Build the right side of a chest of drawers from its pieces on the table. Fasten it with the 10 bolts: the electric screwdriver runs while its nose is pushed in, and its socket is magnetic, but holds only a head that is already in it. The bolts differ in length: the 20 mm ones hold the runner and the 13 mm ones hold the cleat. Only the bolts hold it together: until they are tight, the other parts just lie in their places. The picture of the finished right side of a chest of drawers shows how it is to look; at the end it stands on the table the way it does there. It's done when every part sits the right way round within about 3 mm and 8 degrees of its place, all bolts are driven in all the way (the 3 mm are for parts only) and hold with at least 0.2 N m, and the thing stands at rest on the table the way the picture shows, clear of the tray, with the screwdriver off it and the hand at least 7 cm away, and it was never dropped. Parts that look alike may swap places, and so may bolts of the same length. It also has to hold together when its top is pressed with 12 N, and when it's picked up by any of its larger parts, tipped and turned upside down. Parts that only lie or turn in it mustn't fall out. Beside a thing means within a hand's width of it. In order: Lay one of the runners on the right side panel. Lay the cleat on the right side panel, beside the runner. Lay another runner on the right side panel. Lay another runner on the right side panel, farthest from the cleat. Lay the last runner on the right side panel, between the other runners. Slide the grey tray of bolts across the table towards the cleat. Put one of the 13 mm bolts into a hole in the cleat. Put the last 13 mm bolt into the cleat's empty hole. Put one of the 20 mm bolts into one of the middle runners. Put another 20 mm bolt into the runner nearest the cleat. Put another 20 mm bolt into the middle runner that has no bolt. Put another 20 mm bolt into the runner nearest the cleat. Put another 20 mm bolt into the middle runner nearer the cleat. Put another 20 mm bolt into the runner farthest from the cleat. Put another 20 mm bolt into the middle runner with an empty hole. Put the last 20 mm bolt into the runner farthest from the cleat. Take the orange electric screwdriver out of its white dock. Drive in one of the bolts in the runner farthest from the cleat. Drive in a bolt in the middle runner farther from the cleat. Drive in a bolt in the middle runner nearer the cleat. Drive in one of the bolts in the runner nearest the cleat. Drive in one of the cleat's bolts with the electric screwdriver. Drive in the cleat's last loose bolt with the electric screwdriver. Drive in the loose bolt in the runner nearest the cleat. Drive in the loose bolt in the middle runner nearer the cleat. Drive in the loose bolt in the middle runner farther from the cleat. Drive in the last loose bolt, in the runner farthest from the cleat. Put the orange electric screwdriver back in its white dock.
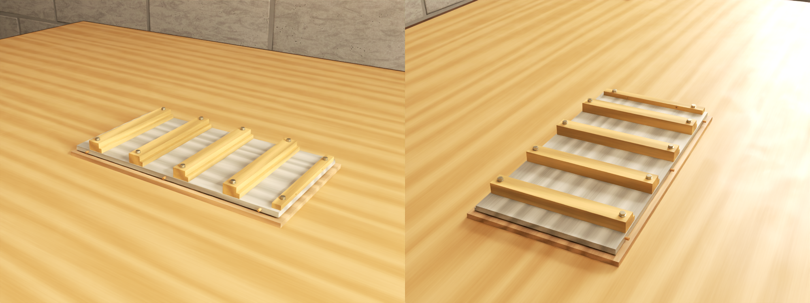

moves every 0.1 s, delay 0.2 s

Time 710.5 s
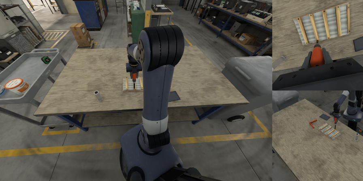C553 R497632378500600502599500513034e516534304

hold
hold
R501504497
hold
